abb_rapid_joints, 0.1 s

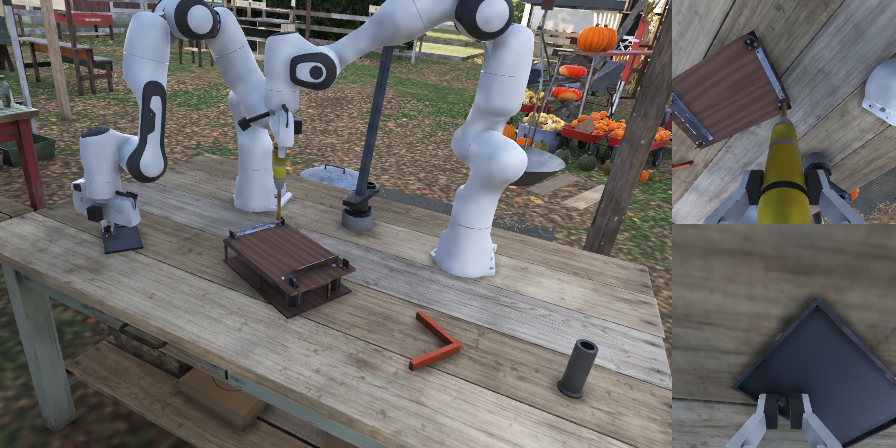R joints -27 26 2 141 -4 13 -27, 490 -550 21, 0 0 -100, -11 99 0, 9. L joints 50 0 16 125 0 55 18, 274 -126 291, 1 1 -100, -75 -66 -1, 34. Camera 1263 511 648, -82 -38 -43, -45 89 8
T_ROB_R: MoveAbsJ [-26.6,25.8,2.1,140.7,-4.5,13.5,-26.6], vmax, fine, tool0;
T_ROB_R: g_MoveTo 9.4;
T_ROB_L: MoveAbsJ [50.1,-0.4,16.2,125.3,0.1,54.9,17.6], vmax, fine, tool0;
T_ROB_L: g_MoveTo 33.6;

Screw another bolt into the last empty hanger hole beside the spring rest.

T_ROB_R: MoveAbsJ [-26.5,26.0,2.1,140.7,-4.5,13.2,-26.4], vmax, fine, tool0;
T_ROB_R: g_MoveTo 9.7;
T_ROB_L: MoveAbsJ [50.1,-0.2,16.2,125.1,0.1,55.2,17.7], vmax, fine, tool0;
T_ROB_L: g_MoveTo 0.0;
